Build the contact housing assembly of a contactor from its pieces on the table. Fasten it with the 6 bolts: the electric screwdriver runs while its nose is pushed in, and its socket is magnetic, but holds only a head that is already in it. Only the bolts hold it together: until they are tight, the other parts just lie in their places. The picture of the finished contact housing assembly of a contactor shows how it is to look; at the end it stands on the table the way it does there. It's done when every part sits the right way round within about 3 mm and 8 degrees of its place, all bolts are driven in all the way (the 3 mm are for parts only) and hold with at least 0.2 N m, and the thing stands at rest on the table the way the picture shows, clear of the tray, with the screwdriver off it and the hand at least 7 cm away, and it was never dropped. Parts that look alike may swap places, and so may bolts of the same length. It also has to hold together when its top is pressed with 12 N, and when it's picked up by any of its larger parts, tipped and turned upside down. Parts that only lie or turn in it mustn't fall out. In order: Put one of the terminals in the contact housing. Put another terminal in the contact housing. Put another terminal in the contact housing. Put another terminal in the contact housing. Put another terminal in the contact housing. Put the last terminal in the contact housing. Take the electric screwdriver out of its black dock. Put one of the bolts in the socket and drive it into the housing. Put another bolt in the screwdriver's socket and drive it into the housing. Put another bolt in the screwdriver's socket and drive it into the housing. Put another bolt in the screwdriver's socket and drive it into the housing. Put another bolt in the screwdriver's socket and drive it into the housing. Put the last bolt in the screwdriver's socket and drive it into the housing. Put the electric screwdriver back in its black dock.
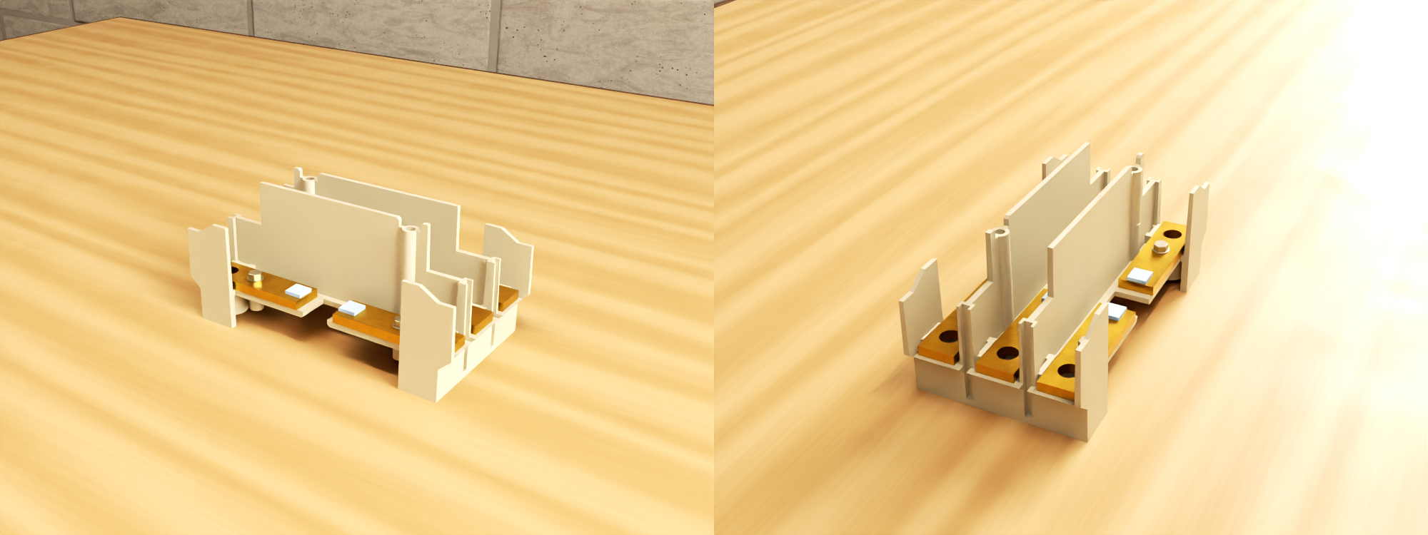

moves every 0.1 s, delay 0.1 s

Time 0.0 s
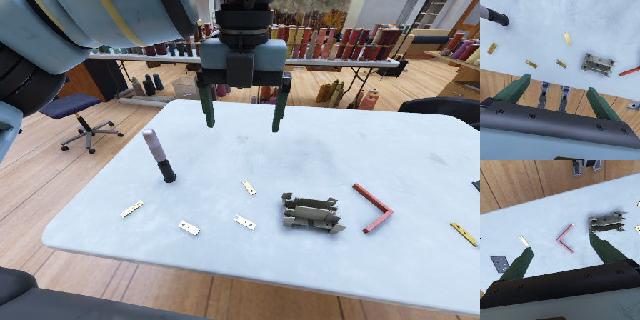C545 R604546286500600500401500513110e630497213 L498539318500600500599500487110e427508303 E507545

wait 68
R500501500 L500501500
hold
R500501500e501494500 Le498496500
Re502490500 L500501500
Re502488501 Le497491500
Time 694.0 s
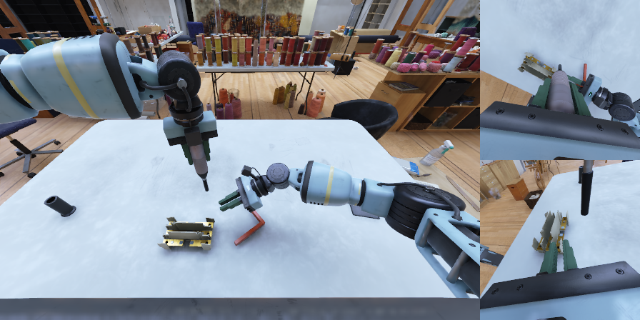C545 R484620320415547478474497596012e593573292 L469576331500600500595500532036e401517296 E500545

R551507505504498490500e528480492
R550505506504498489500
R550505507505499489500
R551507505505498489500 L500498500
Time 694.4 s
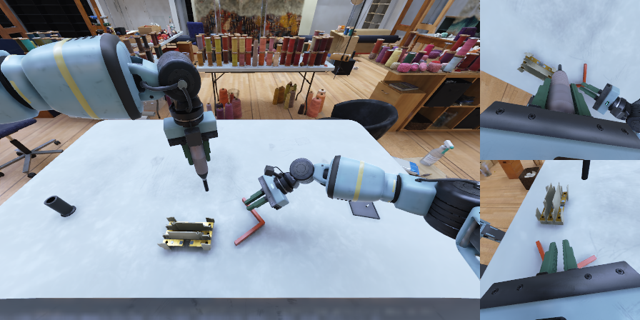C545 R503622322422559479471495596012e605565288 L469576331500600500595500532036e401518296 E500545

R552508504504498489500
R552508504504498489500e520484488
R552508505504498489500
R552508506504498489500
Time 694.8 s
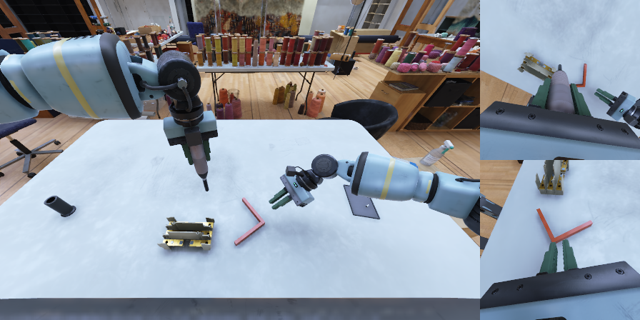C545 R528625324435574483468493594012e615558282 L469576331500600500595500532036e401517296 E500545

R552508507504498489500
R553507507504498489500
R553506506504498489500e513489488
R553506505504498489500
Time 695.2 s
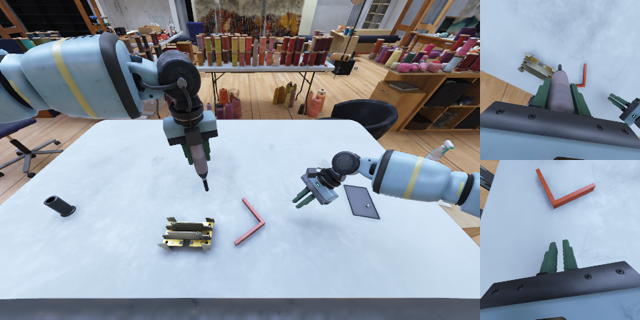C545 R548628327446583486464493593012e622554276 L469575331500600500595500532036e401517295 E500545

R552504506504498489500
R553504506504498489500
R554504506504497489500e508492490
R554507505504497489500
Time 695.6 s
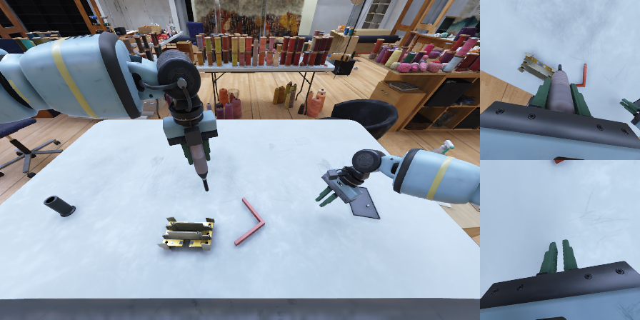C545 R574631330463592490460493591012e627551271 L469575331500600500595500532036e401517295 E500545

R553507505504498489500
R553507503503498488500
R552505503503498488500
R552505504504498489500e505496494
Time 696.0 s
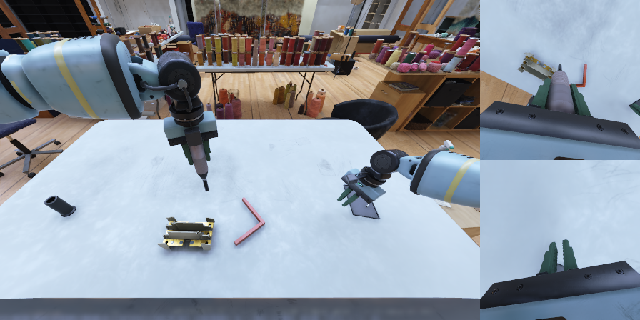C545 R597634332479598494456496590012e630550267 L469576331500600500595500532036e401518296 E500545

R550506505503498489500
R547506507503498490500
R540509507503498492500
R531514503502499494500
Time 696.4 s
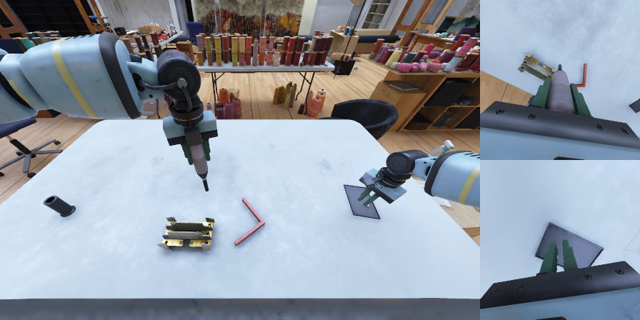C545 R619636334495600499453499588012e631549265 L469575331500600500595500532036e401517295 E500545

R521516501
R513513501
R507508501
hold
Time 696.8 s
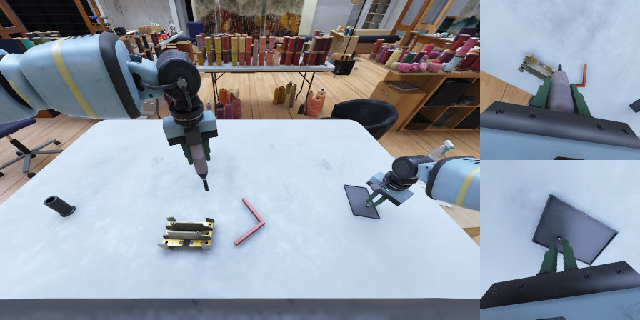C545 R629642335500600500452500588012e630552266 L469575331500600500595500532036e401517295 E500545

hold
hold
hold
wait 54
R500502500
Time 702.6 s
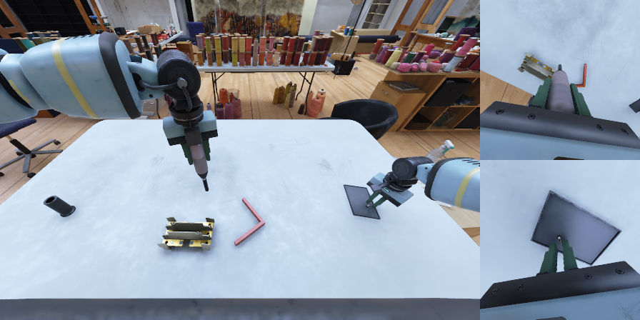C545 R630642335500600500452499588012e630552266 L469575331500600500595500532036e401517295 E500545

R501503500500499500500
R500503500
R500502501
R500502501
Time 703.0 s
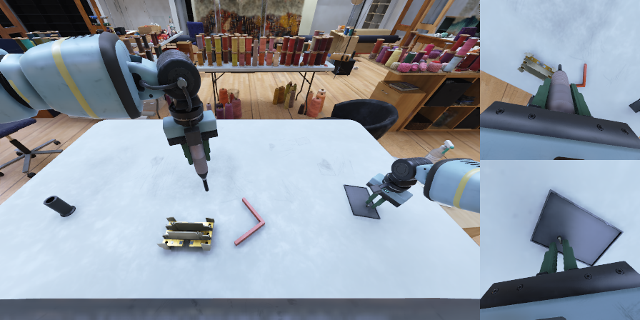C545 R630644335500600500451500587012e630553266 L469575331500600500595500532036e401517295 E500545

R500501500
R500500500499500500500
R500499500499500500496
hold
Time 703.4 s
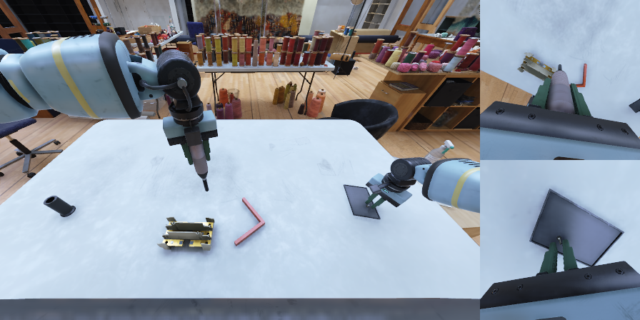C545 R630644335500600500451500587010e629553267 L469575331500600500595500532036e401517295 E500545

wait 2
R500501499
R500504500
R500506500
R500505500
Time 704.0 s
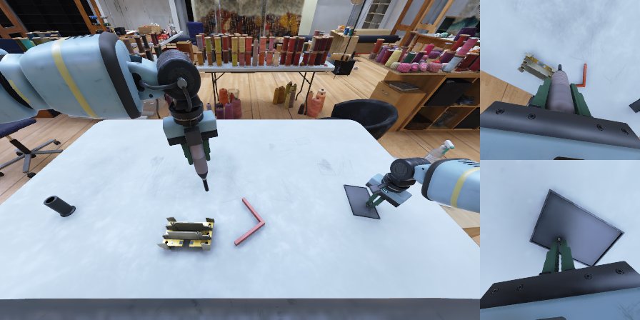C545 R630644335500600500451500587006e629553267 L469575331500600500595500532036e401517295 E500545

hold
R500500500500500500494
hold
hold
